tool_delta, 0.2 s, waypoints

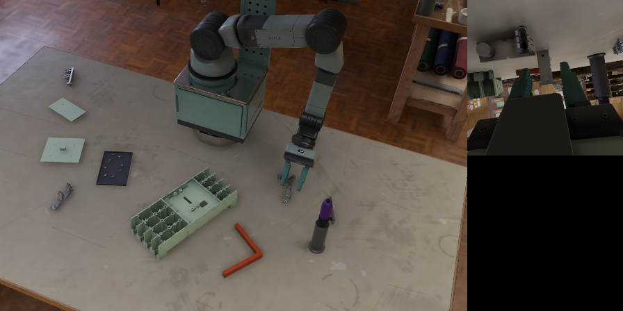R 235 1304 1146, -29 59 -75, 93 0 -36, 44. Camera 1347, 3 72 70, 100 -4 0

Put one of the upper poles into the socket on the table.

R500500499501500500456
